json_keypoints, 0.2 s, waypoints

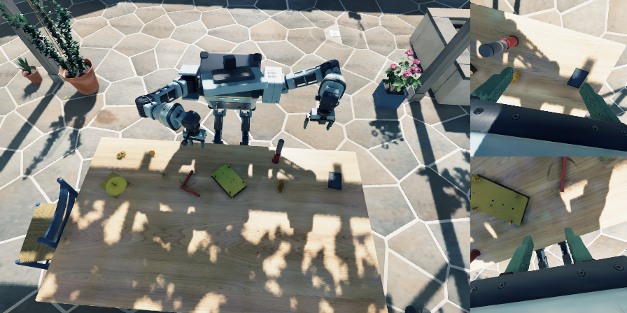R 484 -152 1043, -1 1 -100, -16 -99 -1, 52. L 383 476 1117, 0 0 -100, 0 100 0, 110. Base. Camera 1211 91 2187, -50 -3 -86, -6 100 0
{"right": {"points": [485.2, -153.6, 1162.6, 490.2, -116.2, 1043.1, 478.4, -187.7, 1042.2]}, "left": {"points": [383.4, 475.6, 1236.6, 383.7, 540.8, 1116.7, 383.2, 410.8, 1116.5]}, "base": [0.0, 0.0, 0.000]}

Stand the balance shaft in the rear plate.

{"right": {"points": [479.1, -197.0, 1151.7, 485.6, -160.8, 1031.8, 470.1, -231.7, 1031.5]}, "left": {"points": [383.3, 475.3, 1236.5, 383.5, 540.6, 1116.7, 383.0, 410.6, 1116.3]}, "base": [-0.1, -0.2, 0.000]}
